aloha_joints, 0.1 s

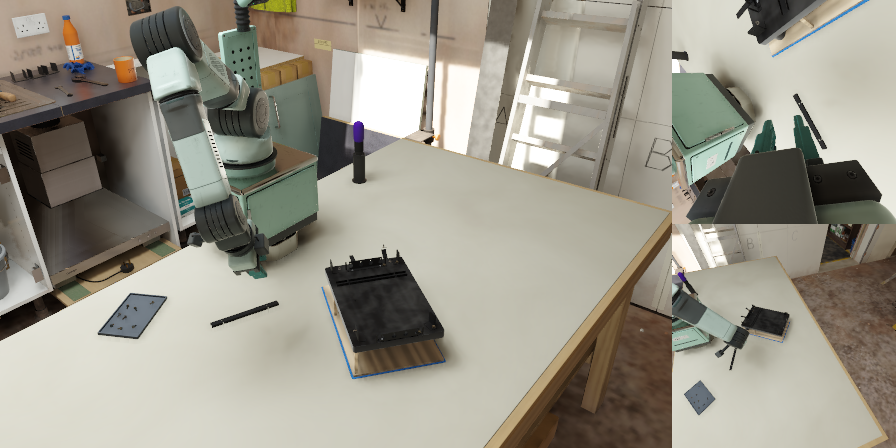R joints 64 46 23 114 -4 56 -81, 253 -225 151, -25 52 -82, 61 -57 -55, 28. Camera 1074 -875 838, -59 64 -50, 75 66 -3
[1.111, 0.809, 0.407, 1.986, -0.072, 0.975, -1.421, 0.30]

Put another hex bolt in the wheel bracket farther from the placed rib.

[1.041, 0.830, 0.267, 1.927, -0.188, 1.069, -1.313, 0.30]
